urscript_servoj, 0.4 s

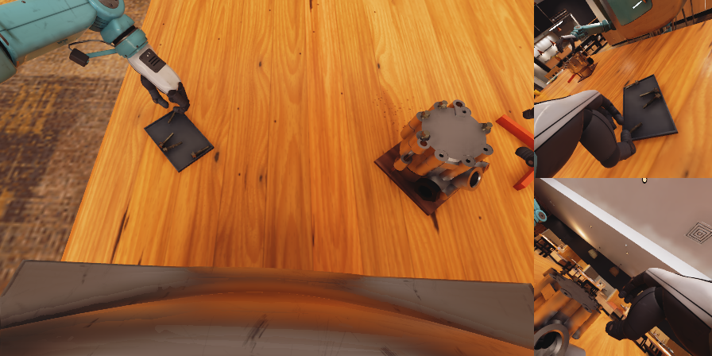R joints -20 20 50 127 104 -50 -56, 394 -395 172, 72 27 -64, 60 23 77, 48, tips 15 16 124, 21 78 125, 4 79 125. L joints 85 33 -92 52 123 -83 -99, 534 241 21, -9 4 -99, 38 92 1, 5, tips 17 -32 106, 18 -61 108, 7 -44 74. Torso joints 235. Base. Head 3 66. Camera 157 3 504, 40 2 -92, 4 -100 0
servoj([-0.3560, 0.3567, 0.8666, 2.2197, 1.8161, -0.8732, -0.9815]) # right
rq_move(128) # right
set_thumb([0.015, 0.016, 0.124]) # right
set_index([0.021, 0.078, 0.125]) # right
set_middle([0.004, 0.079, 0.125]) # right
servoj([1.4846, 0.5842, -1.6136, 0.9004, 2.1488, -1.4495, -1.7330]) # left
rq_move(241) # left
set_thumb([0.017, -0.032, 0.106]) # left
set_index([0.018, -0.061, 0.108]) # left
set_middle([0.007, -0.044, 0.074]) # left
set_torso([0.235])
set_base([0.000, 0.000, 0.0000])
set_head([0.0439, 1.1588])

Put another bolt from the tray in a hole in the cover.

rq_move(127) # right
set_thumb([0.015, 0.015, 0.124]) # right
servoj([1.4829, 0.5834, -1.6143, 0.9004, 2.1448, -1.4445, -1.7317]) # left
rq_move(240) # left
set_thumb([0.018, -0.032, 0.106]) # left
set_index([0.018, -0.062, 0.108]) # left
set_middle([0.006, -0.044, 0.074]) # left
